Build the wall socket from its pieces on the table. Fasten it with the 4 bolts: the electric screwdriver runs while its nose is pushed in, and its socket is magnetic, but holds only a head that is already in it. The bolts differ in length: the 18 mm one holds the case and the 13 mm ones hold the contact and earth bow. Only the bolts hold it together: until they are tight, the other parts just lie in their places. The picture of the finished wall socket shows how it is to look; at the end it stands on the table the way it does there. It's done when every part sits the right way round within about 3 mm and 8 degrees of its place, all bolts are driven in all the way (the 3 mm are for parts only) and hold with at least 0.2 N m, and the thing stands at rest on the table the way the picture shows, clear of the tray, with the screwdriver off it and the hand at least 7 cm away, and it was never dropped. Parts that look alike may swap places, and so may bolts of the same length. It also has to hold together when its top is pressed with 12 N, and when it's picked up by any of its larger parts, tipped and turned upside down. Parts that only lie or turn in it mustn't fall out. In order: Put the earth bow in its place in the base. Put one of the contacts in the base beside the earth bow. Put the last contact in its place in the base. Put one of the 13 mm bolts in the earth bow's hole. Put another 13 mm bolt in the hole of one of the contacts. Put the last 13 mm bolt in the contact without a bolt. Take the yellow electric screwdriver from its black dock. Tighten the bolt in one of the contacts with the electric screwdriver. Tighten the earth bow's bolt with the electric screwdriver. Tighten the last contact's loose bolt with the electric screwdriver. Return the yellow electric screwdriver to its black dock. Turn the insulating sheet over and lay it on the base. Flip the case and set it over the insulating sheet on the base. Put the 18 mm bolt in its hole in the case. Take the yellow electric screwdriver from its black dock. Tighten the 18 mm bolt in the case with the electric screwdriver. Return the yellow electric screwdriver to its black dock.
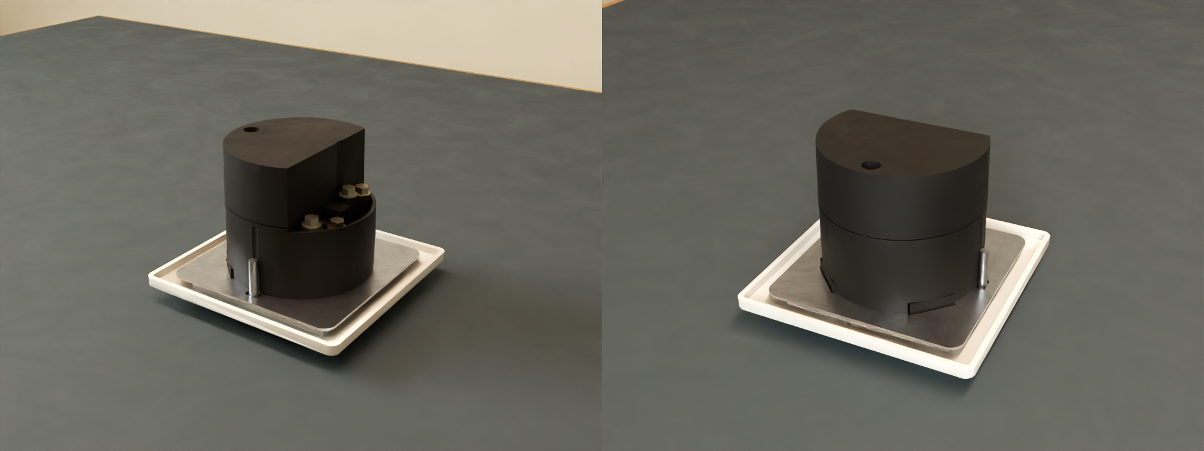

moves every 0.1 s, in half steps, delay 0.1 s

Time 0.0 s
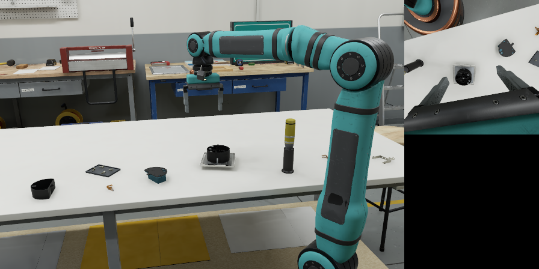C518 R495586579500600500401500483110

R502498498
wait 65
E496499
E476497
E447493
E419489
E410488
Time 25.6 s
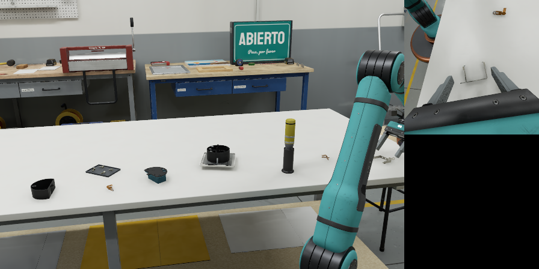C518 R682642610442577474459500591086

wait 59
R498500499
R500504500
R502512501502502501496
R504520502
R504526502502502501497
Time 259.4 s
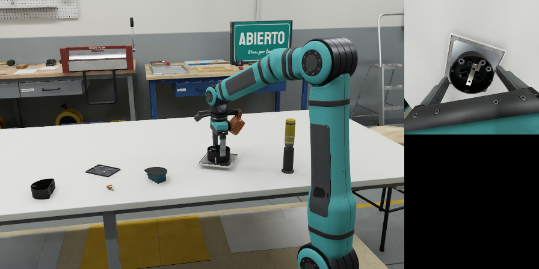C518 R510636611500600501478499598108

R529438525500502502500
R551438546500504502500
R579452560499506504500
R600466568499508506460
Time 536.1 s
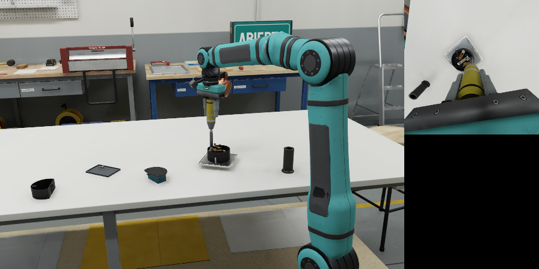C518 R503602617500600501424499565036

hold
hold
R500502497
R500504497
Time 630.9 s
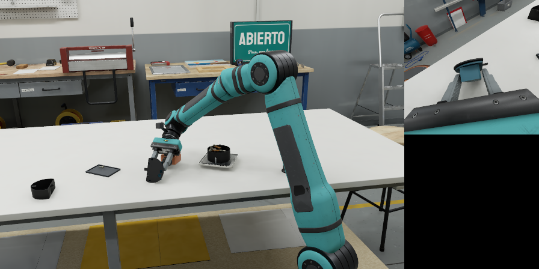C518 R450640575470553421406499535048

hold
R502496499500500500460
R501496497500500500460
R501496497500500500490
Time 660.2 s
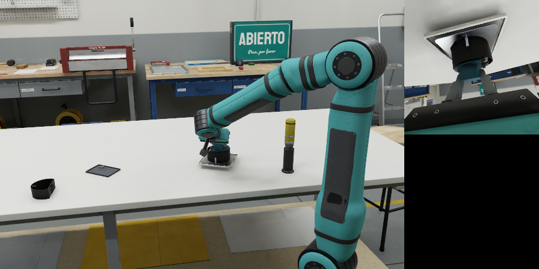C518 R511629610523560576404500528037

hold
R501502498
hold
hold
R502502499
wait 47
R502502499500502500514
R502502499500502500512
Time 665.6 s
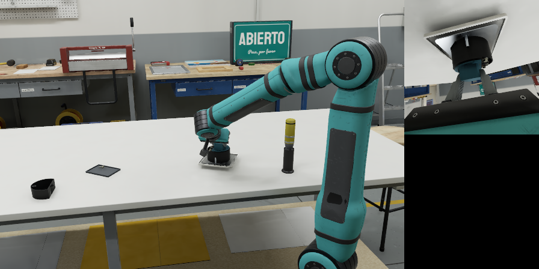C518 R511629610523560576404501528037

hold
hold
R501496498
R500494494
R499488490
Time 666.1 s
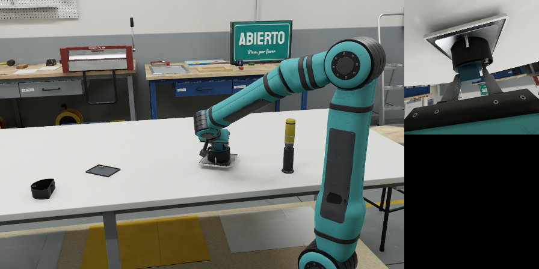C518 R511629610524560576404501529049

R497478484
R495468478
R494458473
R495454470
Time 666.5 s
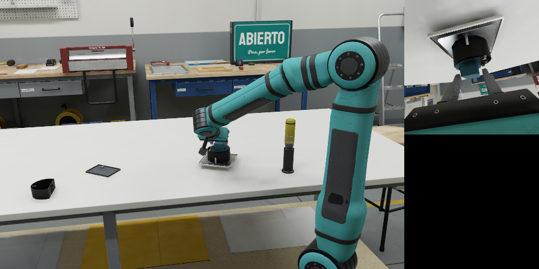C518 R510625607523560576404501529049

R496458474
R497468482
hold
R501490496
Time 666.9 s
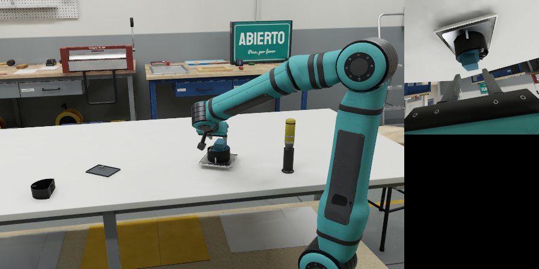C518 R510620603523560576404501529049

hold
hold
hold
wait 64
R497498497498500501540
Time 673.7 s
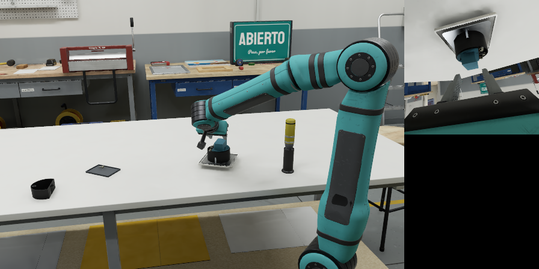C518 R510619603523560576404501529049

R486502494494502502540
R466508485489508505540
R439512473481514508525
R414516461472520511500
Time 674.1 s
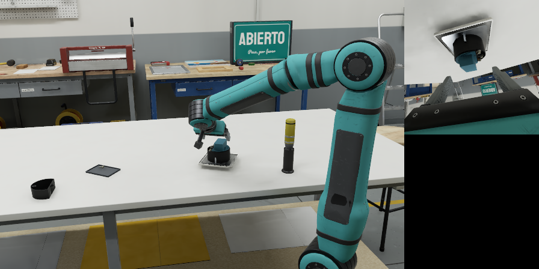C518 R506620602524564573405500531103

R393516455467524514500
R382516453463526516500
R374518453464528517500
R371518452465528519500
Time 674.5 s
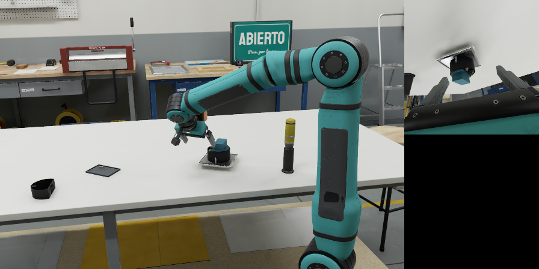C518 R489623595528578557410500544110

R372514449464528521500
R374510446466528524500
R376510446467526526500
R374512448468526527500
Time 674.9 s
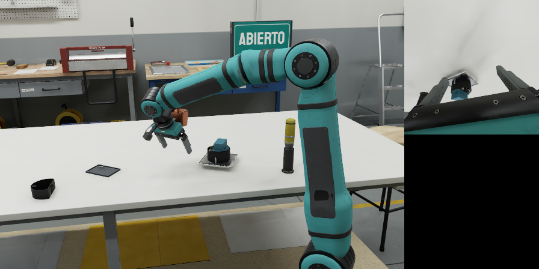C518 R467626587525590536419500558110

R376514451468526527500
R375514454469528528500
R375516455470528529500
R372516456471528530500
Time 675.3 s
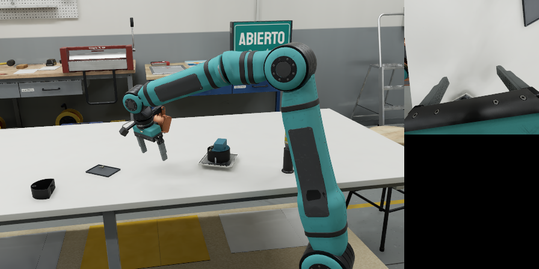C518 R446629579515598516429500570110

R370516456474528533500
R370512454475528534500
R369510452476528535500
R369510451476526535500
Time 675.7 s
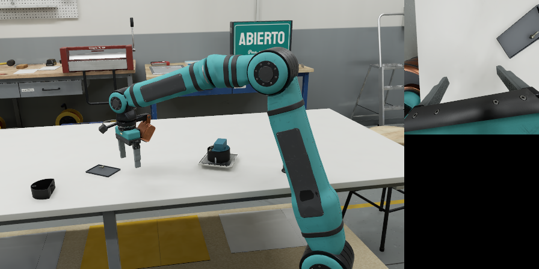C518 R424632571498600500441499581110

R368512452478526536500
R368510454481528538500
R367508454482528538500
R367506456483528541500
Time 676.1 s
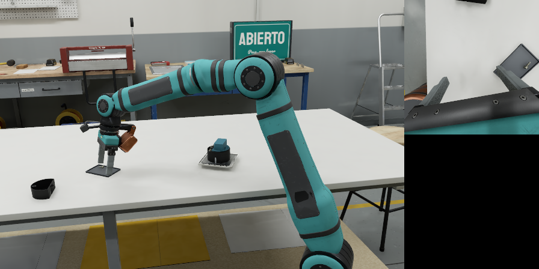C518 R402634563478597490455499589110

R364506455483528541500
R365508455485528539500
R365504456489528541500
R366502459490528541500
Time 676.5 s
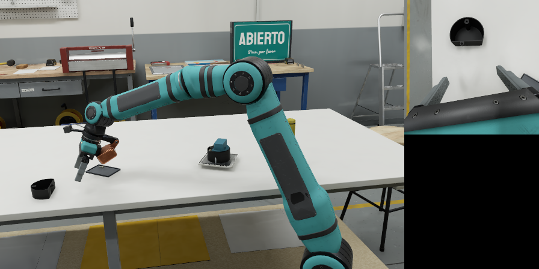C518 R379636556456589486470499595110

R371500462492526541500
R385498467493524537500
R409498475496520530500
R440496483496514522500
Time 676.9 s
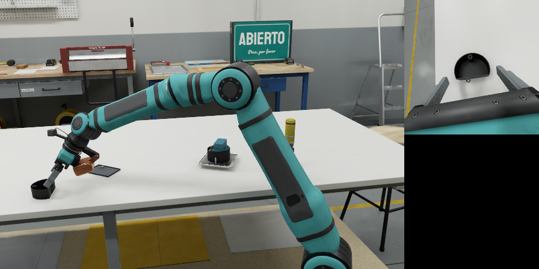C518 R357637550436576490484499599110

R469496489
R488496497
hold
hold
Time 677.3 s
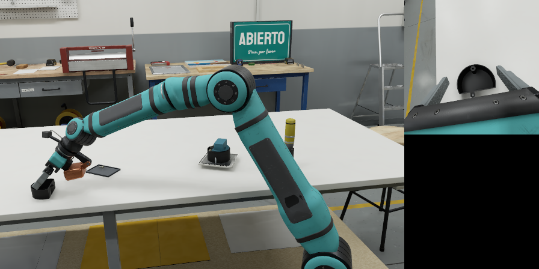C518 R351637548431572492489499599110

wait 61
R506498501
R508502503502500502500
R513512506
R515522506
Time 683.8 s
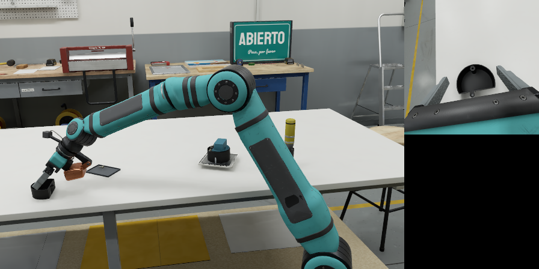C518 R352637548430571493489499599110

R513532506
R510536503
R506536501
R504532498
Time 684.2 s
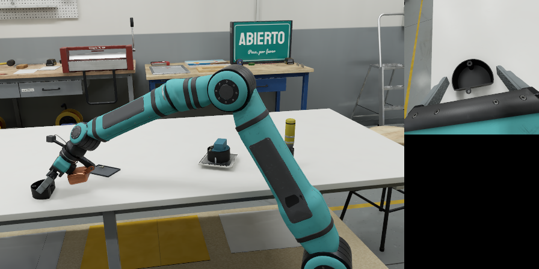C518 R354643550430571493489499599110

R502522498
R500512498
hold
hold
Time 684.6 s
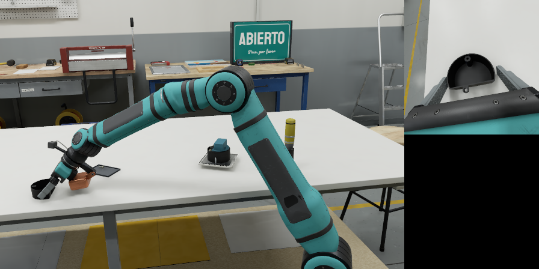C518 R354647550430571493489499599110

R502498498500500500495
hold
hold
hold
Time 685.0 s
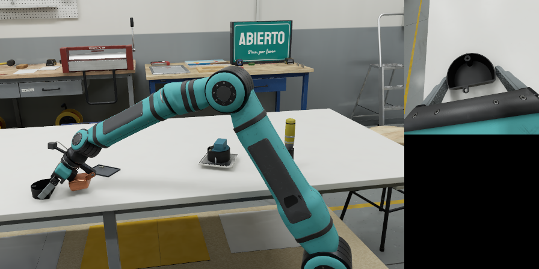C518 R354648549430571493489499599105

R502496500500500500460
R502496500500500500460
R502498500500500500490
R500496498500500500490
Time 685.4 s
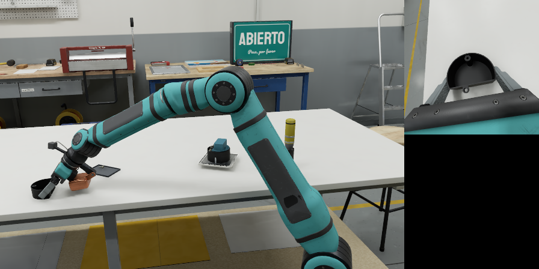C518 R354648550430571493489499599094

R502496498500500500490
R502488498
R502480498
R502468498
R500460498
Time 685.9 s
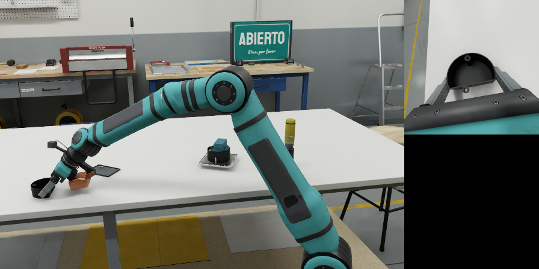C518 R354646550430571493489499599094

R500462498
R502468498
R502480498500500502500
hold
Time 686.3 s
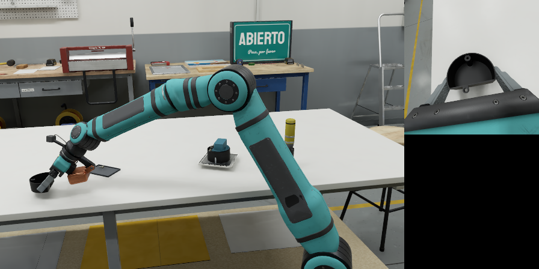C518 R354641549430571493489499599094

hold
hold
hold
hold
hold
hold
hold
hold
hold
hold
R502496498
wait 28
R504494498500500498500
R512490497501498492500
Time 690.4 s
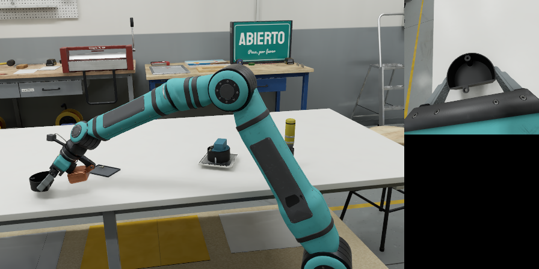C518 R354640549430571493489499599094

R524484499504494484500
R540478503505490474500
R554474505508488465500
R564476507510488459500
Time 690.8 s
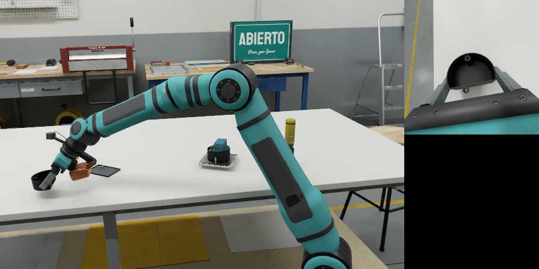C518 R357639549435576492486499599094

R568478507511488455500
R570484507512488455500
R570488506513486454500
R573492504514486454500
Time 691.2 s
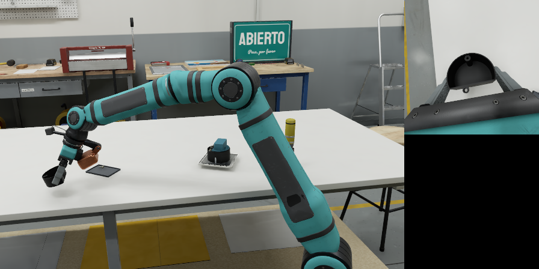C518 R367635551456589493478497598094

R571494503515486454500
R574494503516486455500
R574494505517486455500
R573492507518488455500
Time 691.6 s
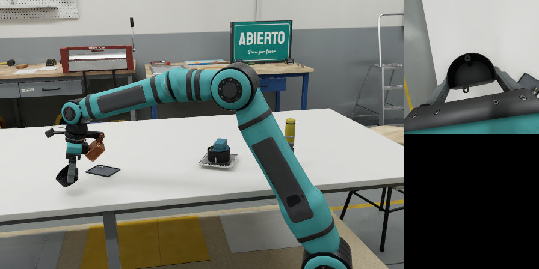C518 R379635552481598498470496595094

R574494506519488456500
R572494507520488456500
R570492508521486457500
R570490508522488457500
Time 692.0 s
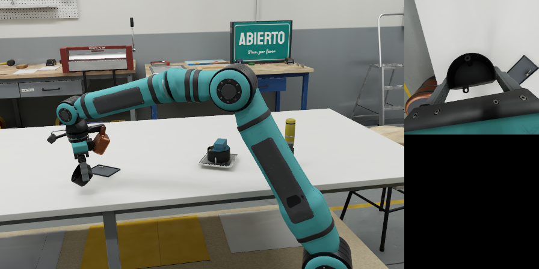C518 R392634553508599510460494592094

R571490507523488458500
R573494505524488458500
R571498506525488459500
R568502508526488459500
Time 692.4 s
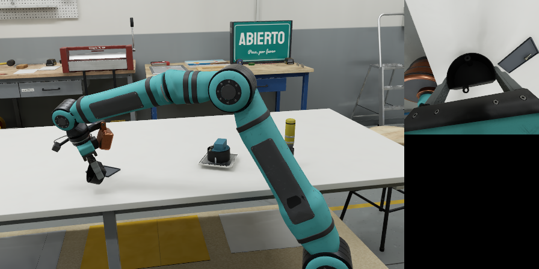C518 R403633555527594522453493588094

R563508510527488460500
R561516510527488462500
R553520509523490467500
R542524505518494476500
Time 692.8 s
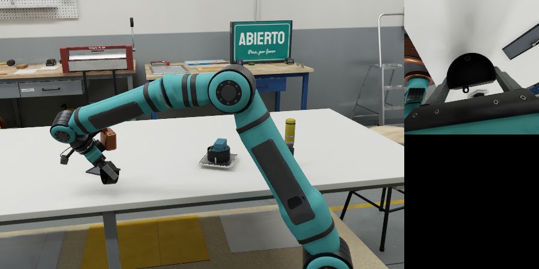C518 R414635556547579540445491583094

R527524503510496485500
R514522500
R507516500
R503510500
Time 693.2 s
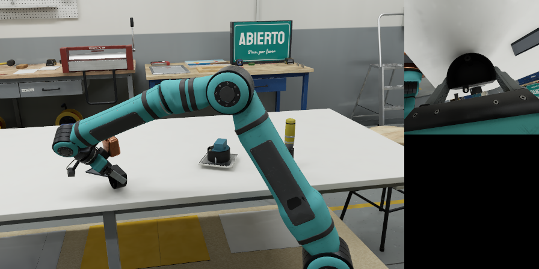C518 R419639557552572545442491581094

R501504498
hold
R501502498
R501502498500500500500
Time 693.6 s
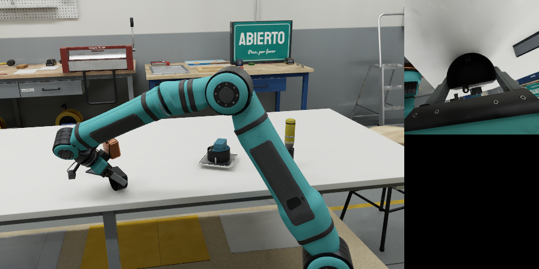C518 R419640557553572546442491581094

hold
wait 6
R503502500500500500517
hold
hold
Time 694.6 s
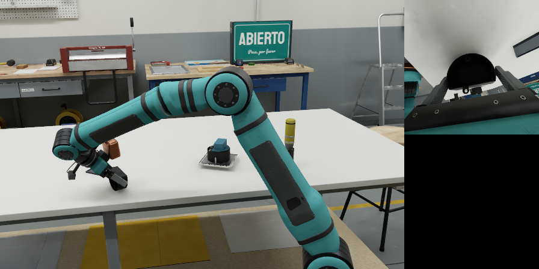C518 R419641557553572545442492581110

hold
R501494498
R498490496
R493482493
